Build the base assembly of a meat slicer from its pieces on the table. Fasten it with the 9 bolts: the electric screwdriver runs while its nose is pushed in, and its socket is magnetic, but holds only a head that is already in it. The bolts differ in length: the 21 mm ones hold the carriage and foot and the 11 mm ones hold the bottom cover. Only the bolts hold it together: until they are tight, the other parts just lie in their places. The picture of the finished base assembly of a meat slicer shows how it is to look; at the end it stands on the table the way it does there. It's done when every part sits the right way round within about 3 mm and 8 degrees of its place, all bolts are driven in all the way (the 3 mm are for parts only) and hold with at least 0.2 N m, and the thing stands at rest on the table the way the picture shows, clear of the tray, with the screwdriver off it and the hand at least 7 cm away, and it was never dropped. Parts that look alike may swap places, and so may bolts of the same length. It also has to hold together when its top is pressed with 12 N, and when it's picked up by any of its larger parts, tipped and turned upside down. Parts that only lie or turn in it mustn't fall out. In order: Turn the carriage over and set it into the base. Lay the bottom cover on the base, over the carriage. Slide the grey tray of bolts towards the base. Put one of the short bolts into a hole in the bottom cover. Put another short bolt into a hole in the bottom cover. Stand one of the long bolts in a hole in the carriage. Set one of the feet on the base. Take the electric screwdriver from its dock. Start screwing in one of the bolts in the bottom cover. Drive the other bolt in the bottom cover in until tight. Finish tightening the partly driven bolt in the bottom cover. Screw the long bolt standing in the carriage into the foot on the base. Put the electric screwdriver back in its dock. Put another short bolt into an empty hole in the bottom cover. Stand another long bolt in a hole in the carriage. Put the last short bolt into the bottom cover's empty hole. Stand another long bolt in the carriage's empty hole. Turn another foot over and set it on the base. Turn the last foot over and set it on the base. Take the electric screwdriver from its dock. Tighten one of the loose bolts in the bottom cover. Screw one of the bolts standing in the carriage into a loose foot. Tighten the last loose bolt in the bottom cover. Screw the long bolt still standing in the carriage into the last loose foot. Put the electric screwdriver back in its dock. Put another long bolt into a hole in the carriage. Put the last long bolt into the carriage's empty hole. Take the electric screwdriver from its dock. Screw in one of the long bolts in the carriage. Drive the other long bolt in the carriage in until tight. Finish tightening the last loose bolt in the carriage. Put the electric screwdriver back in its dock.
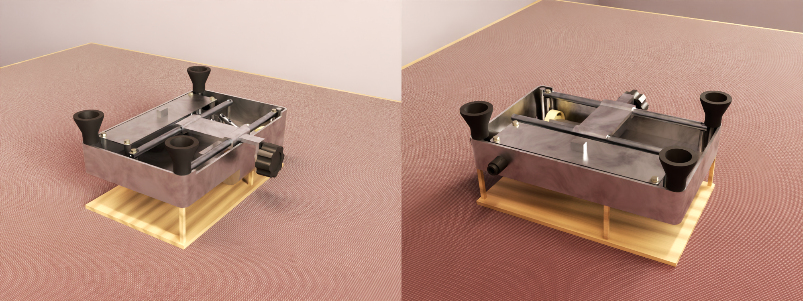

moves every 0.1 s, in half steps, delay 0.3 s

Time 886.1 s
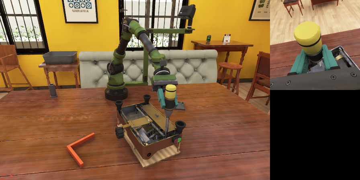C524 R533575380511555418401501487037e493509490

hold
hold
hold
hold
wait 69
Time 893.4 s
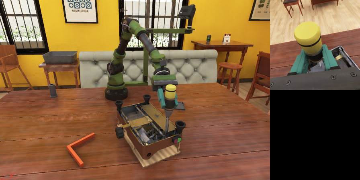C524 R533575380511555418401501487037e493509490

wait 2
R498506500
R498502498
R498494498
R495484497500504502500
R486474489500516502500
R472460479500528502500
R460466471498544500500
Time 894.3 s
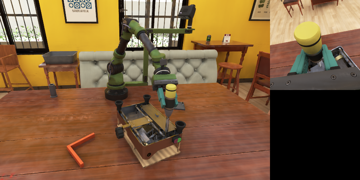C524 R533574380511556418401501487037e493509490

R448474463498560500500
R439478459498570500500
R433484458498576500500
R438488463498570500500
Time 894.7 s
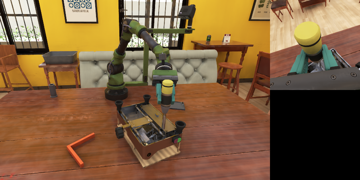C524 R527568376493556418400500509037e495511488

R448490471498560500500
R461490479498548500500
R473492485498534500500
R484494491498520500500
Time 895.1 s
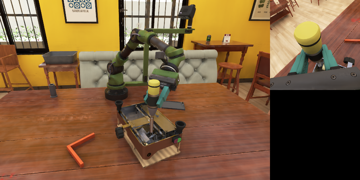C524 R513565368451556434420500560037e506525475

hold
hold
hold
hold
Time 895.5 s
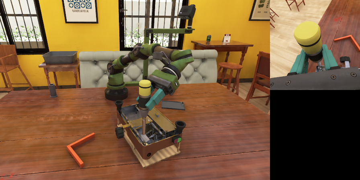C524 R507564365434556450439500579037e509541462

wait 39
R502506502
R505516505
R508526509
R508532509
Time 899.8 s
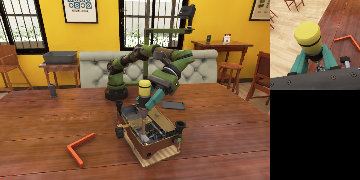C524 R506564364434556450439500580037e509541462

R505528505
R502516502
R502508500
R500506500
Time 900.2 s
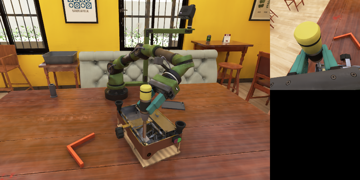C524 R508569366434556449439500580037e510540464

R500504500
R500504502
hold
hold
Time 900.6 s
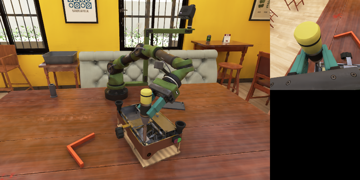C524 R508572366434556450439500580037e511540464

hold
hold
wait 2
R500496500
R500488500
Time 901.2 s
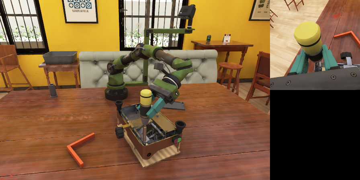C524 R508573366434556450439500580037e511540465

R498472498
R495458495
R495460493
R495470493500500500500
R497482494
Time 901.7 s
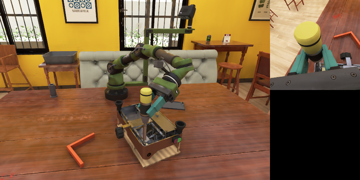C524 R508570366434556450439500580037e510540464

hold
hold
hold
R500498500
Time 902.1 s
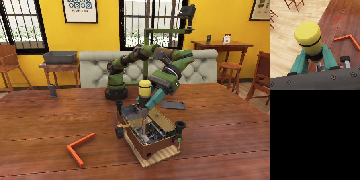C524 R507564365434556450439500580037e509541462

hold
hold
hold
hold
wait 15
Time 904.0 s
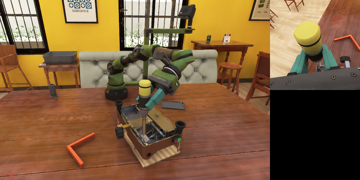C524 R507564364434556450439500580037e509541462

hold
hold
hold
hold
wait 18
